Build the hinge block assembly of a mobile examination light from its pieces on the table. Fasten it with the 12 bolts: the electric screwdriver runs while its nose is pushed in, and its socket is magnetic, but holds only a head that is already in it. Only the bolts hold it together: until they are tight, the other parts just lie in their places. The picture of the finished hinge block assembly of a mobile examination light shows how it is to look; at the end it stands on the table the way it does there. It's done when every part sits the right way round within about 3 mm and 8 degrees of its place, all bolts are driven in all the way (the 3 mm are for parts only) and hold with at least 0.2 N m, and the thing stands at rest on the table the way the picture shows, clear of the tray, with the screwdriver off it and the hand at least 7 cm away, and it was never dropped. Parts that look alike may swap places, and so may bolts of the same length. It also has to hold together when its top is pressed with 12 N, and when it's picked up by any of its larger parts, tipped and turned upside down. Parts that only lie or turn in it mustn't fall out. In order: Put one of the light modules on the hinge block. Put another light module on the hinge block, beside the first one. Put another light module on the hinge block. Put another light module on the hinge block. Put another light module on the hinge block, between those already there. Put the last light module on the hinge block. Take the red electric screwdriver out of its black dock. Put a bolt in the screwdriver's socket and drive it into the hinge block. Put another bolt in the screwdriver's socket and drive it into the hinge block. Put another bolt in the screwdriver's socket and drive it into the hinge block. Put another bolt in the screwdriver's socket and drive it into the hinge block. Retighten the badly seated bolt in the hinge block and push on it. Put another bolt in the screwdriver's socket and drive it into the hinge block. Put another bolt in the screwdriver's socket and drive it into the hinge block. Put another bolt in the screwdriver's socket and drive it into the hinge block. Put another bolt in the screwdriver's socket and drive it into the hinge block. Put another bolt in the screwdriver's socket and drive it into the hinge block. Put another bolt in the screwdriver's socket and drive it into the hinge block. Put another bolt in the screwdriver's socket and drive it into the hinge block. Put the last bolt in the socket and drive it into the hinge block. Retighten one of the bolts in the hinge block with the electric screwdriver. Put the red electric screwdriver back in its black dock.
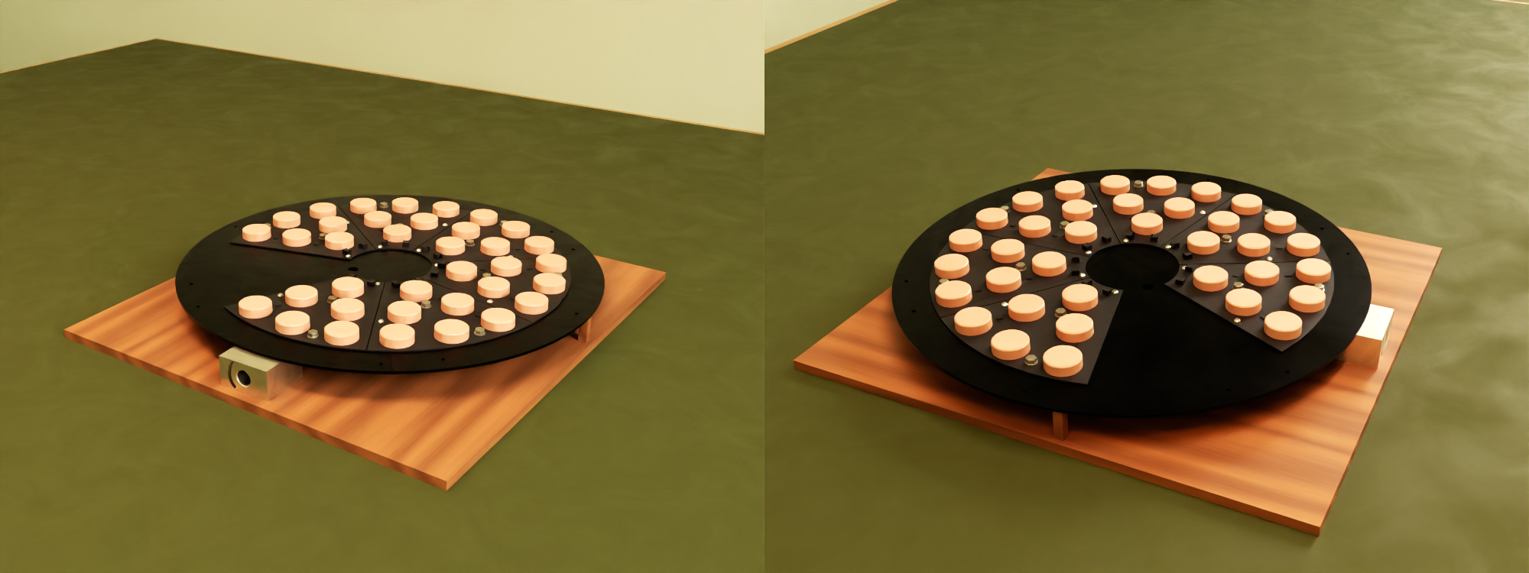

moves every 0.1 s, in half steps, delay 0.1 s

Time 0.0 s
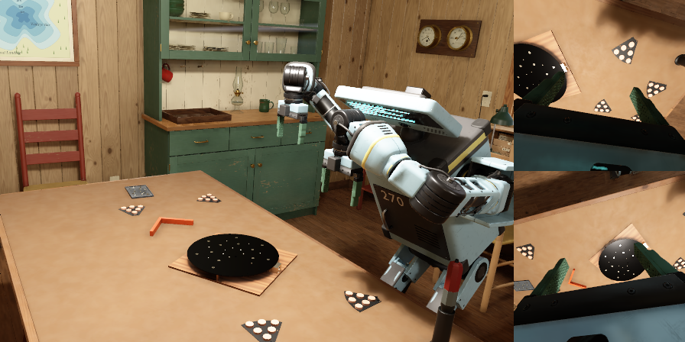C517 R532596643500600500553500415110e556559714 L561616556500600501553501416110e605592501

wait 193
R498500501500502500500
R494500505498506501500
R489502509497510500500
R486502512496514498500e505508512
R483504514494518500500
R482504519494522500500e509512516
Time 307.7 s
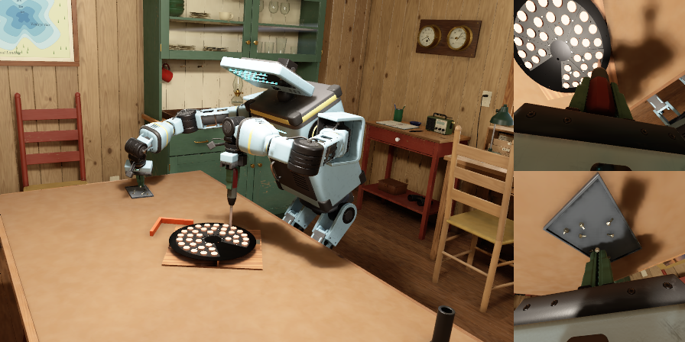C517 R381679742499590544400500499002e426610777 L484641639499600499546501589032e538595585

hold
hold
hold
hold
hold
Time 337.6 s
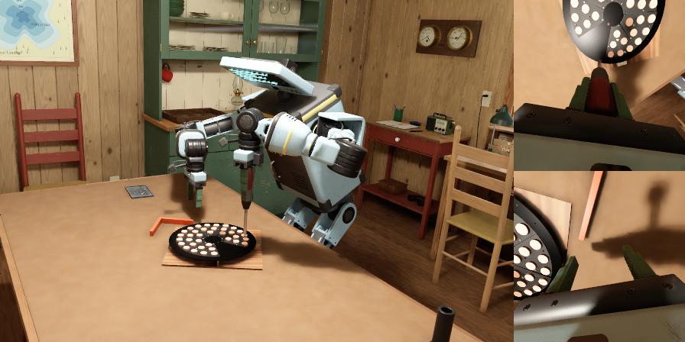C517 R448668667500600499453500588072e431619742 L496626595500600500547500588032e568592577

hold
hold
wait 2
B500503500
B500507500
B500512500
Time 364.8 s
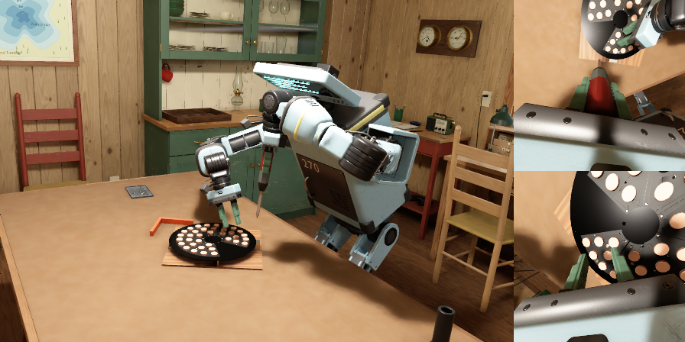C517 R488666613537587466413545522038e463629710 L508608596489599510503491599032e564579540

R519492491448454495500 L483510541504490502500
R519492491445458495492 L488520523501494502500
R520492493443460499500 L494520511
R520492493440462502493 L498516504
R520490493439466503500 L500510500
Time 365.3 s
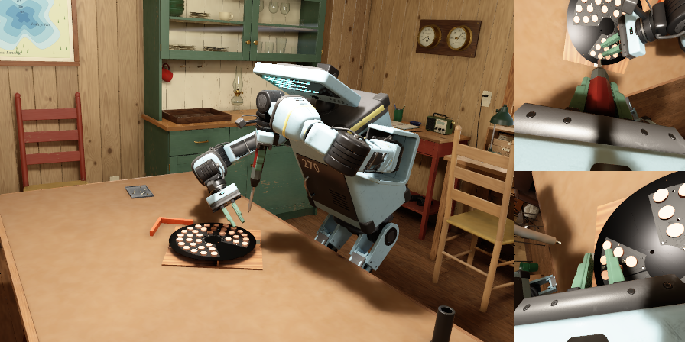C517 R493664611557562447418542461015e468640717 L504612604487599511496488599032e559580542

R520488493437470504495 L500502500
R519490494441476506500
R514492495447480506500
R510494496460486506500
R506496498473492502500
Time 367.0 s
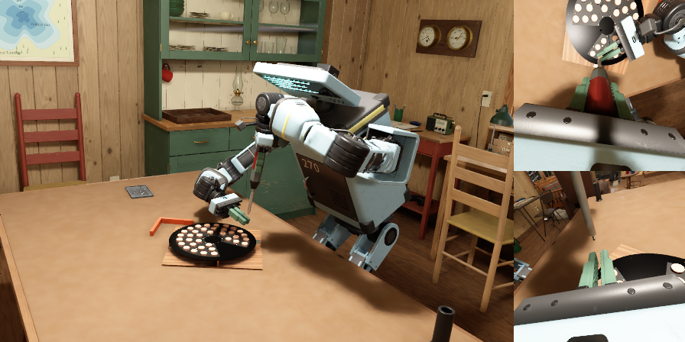C517 R498661609570529435432500427007e478653720 L504613604487599511496488599032e559581542

B500494500
B500490500
B500487500
B500483500
B500480500
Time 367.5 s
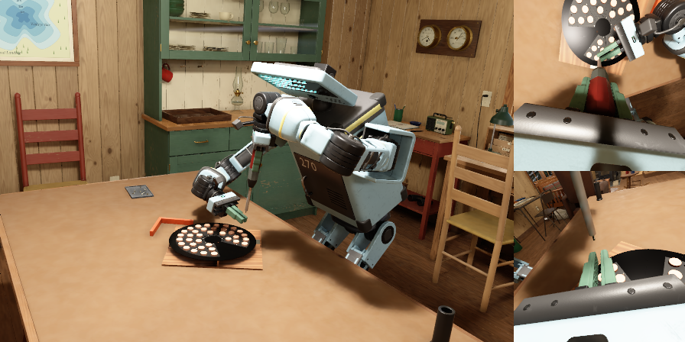C517 R495661614570529435432500427007e475653725 L501613609487599511496488599032e556581547

B500477500
B500475500
B500472500
B500470500
B500468500
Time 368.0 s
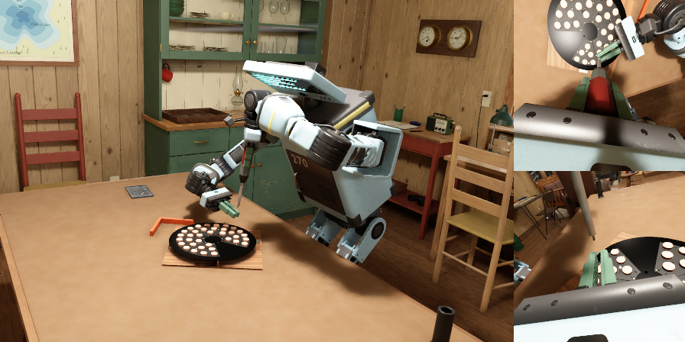C517 R488661626570529435432500427007e467653737 L493613621487599511496488599032e548581559

B500466500
B500464499
B500463499
B500462500
B500462500
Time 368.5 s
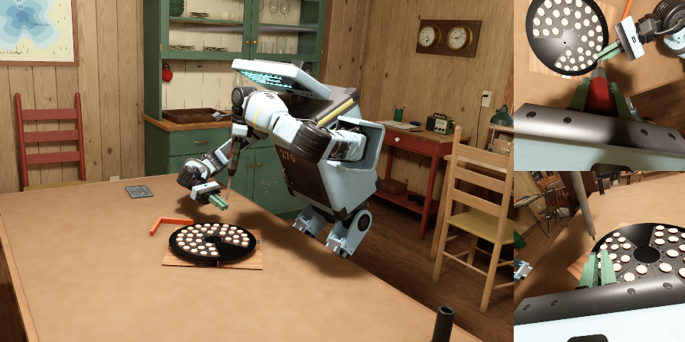C517 R477661643570529435432500427007e456653754 L482613638487599511496488599032e537581576

B500462500
B500462500
B500463500
B500464500
B500465500
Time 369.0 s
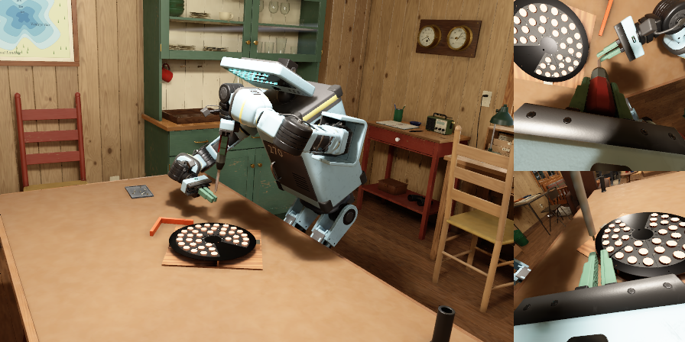C517 R466661661570528435432500427007e445653772 L471613656487599511496488599032e526581594

R500500500 L502498499 B500466500
B500468500
B500470500
B500472500
B500476500
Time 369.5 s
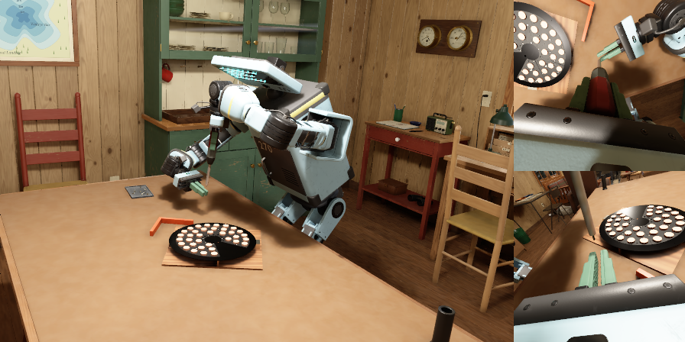C517 R456661676570528435432500427007e436653786 L462613671487599511496488599032e517581609

B500479500
L502498499501500502500 B500481499
B500484499
B500488500
B500492501
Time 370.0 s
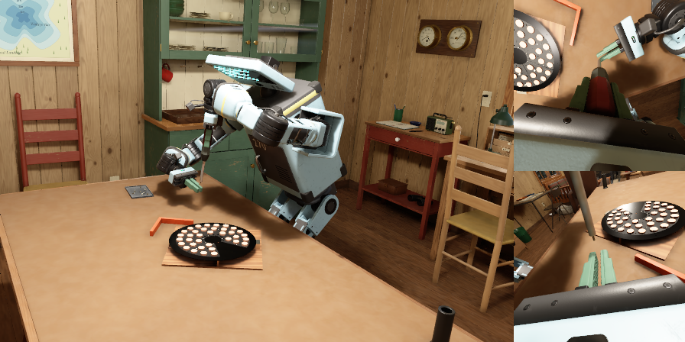C517 R451661684570528434432500427007e431653795 L456613679487598511497488599032e512581617

B500495500
hold
hold
hold
hold
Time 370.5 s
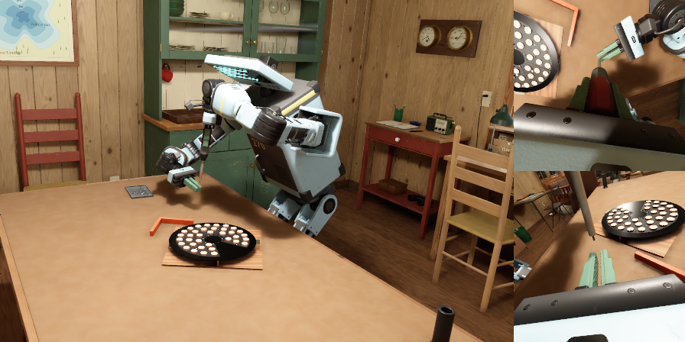C517 R450661685570529434432500427007e430653796 L456613680487598512497488599032e511581618

hold
hold
hold
hold
hold
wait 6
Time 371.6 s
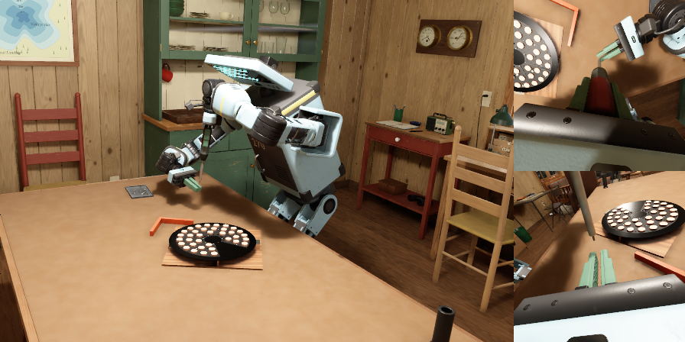C517 R450661685570529434432500427007e430653796 L456613680487598511497488599032e511581618

hold
hold
hold
hold
hold
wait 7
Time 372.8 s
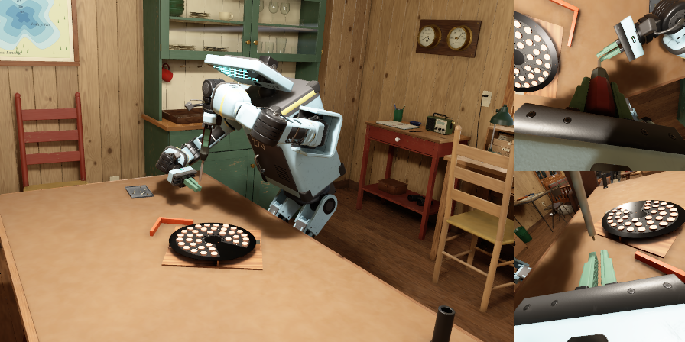C517 R450661685570529434432500427007e430653796 L456613680487598511497488599032e511581618

hold
hold
hold
hold
hold
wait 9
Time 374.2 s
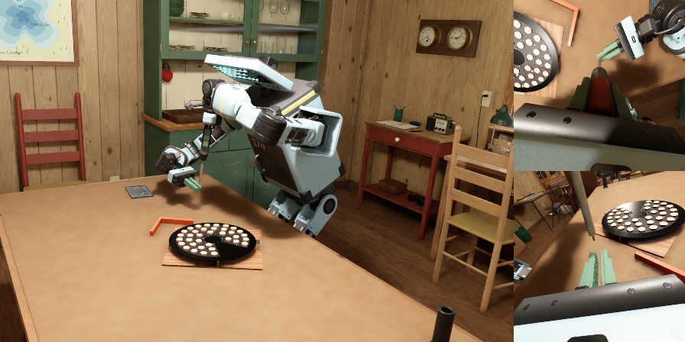C517 R450661685570529434432500427007e430653796 L456613680487598511497488599032e511581618

L502498499
L504502489500504500500
L506506476497508500500
L509510455496512498500
L511516437495516497500
L514524422492522497500
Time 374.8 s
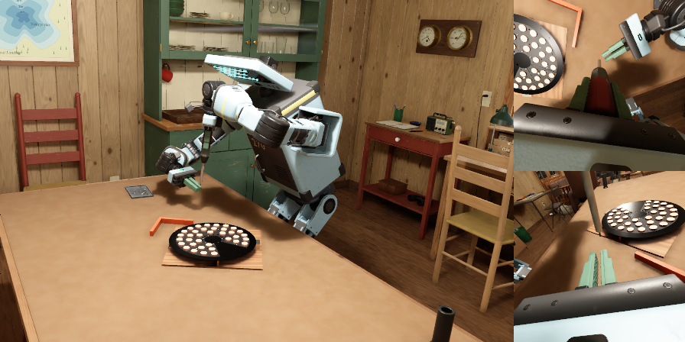C517 R450661685570529434432500427007e430653796 L457615673489599510504490599032e516584614

L517528410490526495500
L518528408492528494500
L519528406492528494500
L519528406490528495500
L520530411493528495500
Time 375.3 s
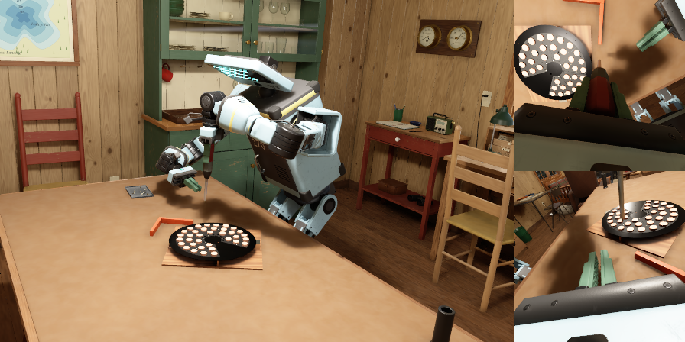C517 R450661685570529434432500427007e430653796 L462623648495600504528497596032e529590607

L515532423495524494500e538512486
L511536437495520494500
L507534457496514498500
L505530475497508500500
L504524489
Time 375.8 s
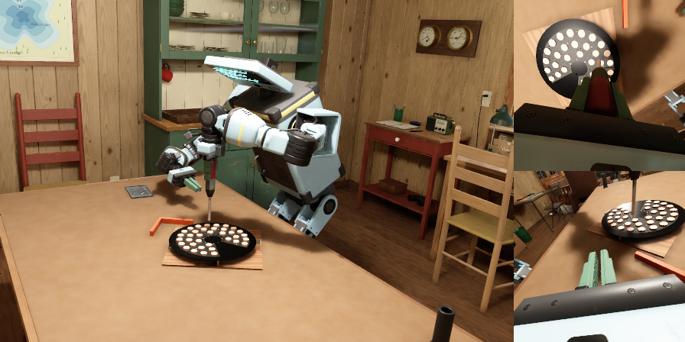C517 R450661685570529434432500427007e430653796 L465633630499600500546500589032e536594604

L503514497
L500506500
hold
hold
hold
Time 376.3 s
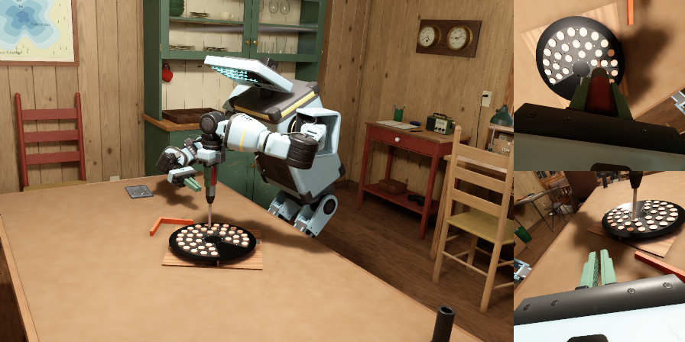C517 R450661685570529434432500427007e430653796 L465636629500600500546500589032e537595604

hold
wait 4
L500502500
L502504499
L502506499
L500504500
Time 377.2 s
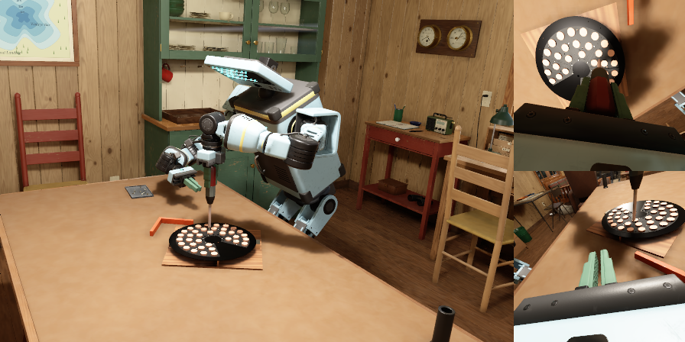C517 R450661685570529434432500427007e430653796 L465637629500600500546500589032e537596604

L500506500
L500506500
L500506500
L500504500
L500504500
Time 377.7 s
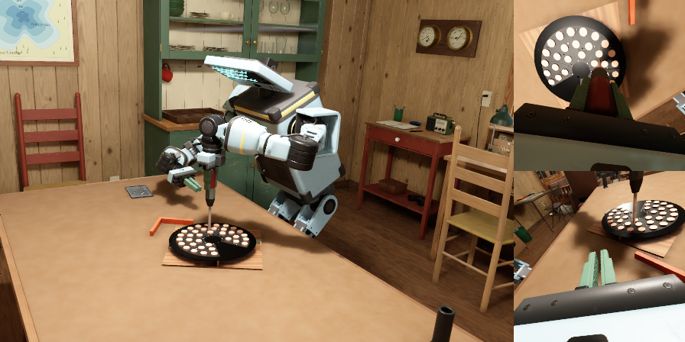C517 R450661685570529434432500427007e430653796 L465639629500600500546500589032e537597604

L500502500
L500498500
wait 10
L501502502
L501506502
L500510500
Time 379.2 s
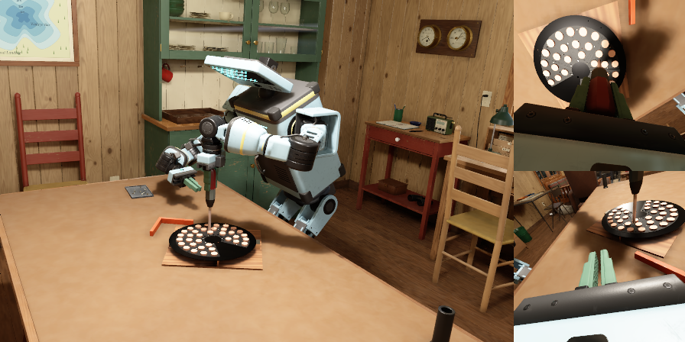C517 R450661685570529434432500427007e430653796 L466640629500600500546501589032e537597604

L500510500
L500510500
L500510500
hold
hold
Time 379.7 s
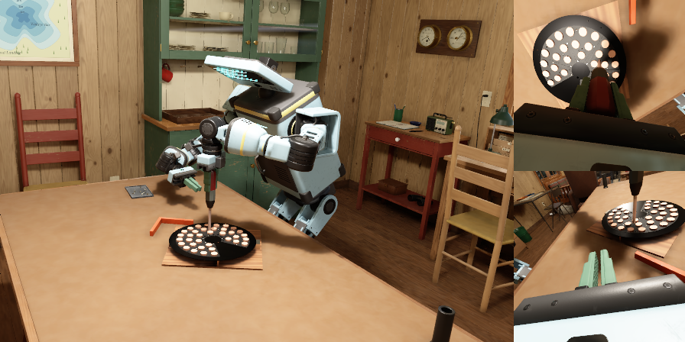C517 R450661685570529434432500427007e430653796 L465641629500600500546500589032e537597604

hold
hold
L500510500
hold
hold
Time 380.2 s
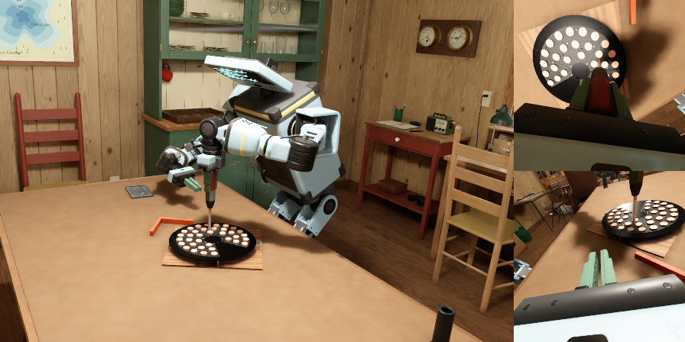C517 R450661685570529434432500427007e430653796 L465641629500600500546500589032e537598604

hold
hold
hold
hold
hold
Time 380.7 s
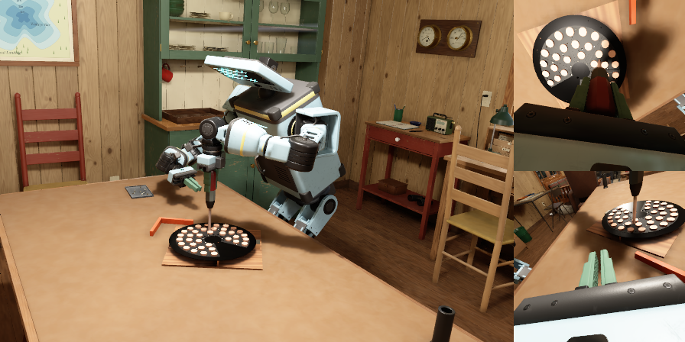C517 R450661685570529434432500427007e430653796 L465641629500600500546500589032e537598604

L500510500
hold
hold
hold
hold
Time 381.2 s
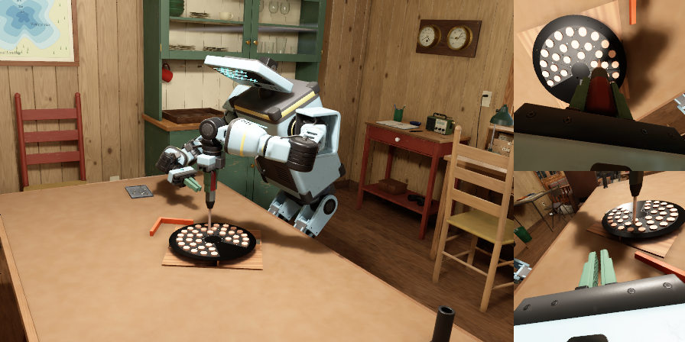C517 R450661685570529434432500427007e430653796 L465641629500600500546501589032e537598604

hold
L500510500
hold
hold
L500510500
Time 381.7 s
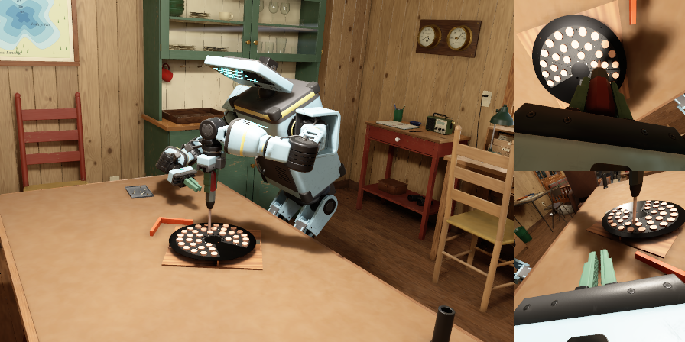C517 R450661685570529434432500427007e430653796 L465641629500600500546501589032e537598604

hold
hold
hold
hold
hold
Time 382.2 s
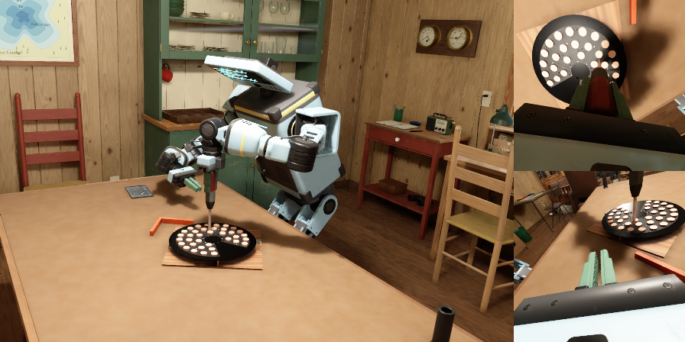C517 R450661685570529434432500427007e430653796 L465641629500600500545500589032e537598604

hold
hold
hold
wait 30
L500506500
L500504500
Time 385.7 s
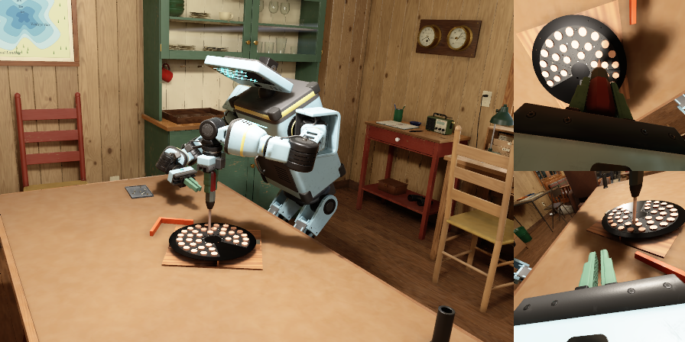C517 R450661685570529434432500427007e430653796 L465641629500600500546501589032e537598604

L500498500
L500494500
L500488500
L500480500
L510470499
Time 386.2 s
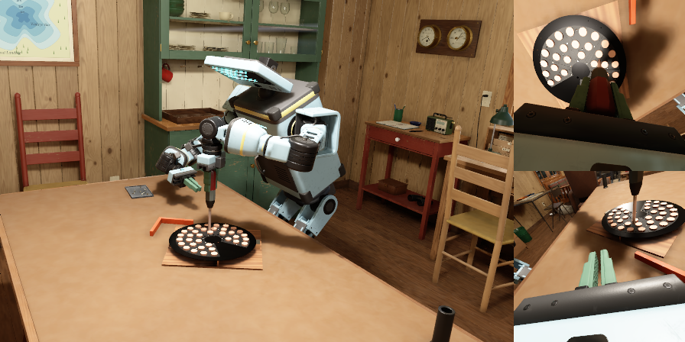C517 R450661685570529434432500427007e430653796 L465640629500600500546500589032e537597604

L524474497
L540482494
L552486489
L553494491
L544502493
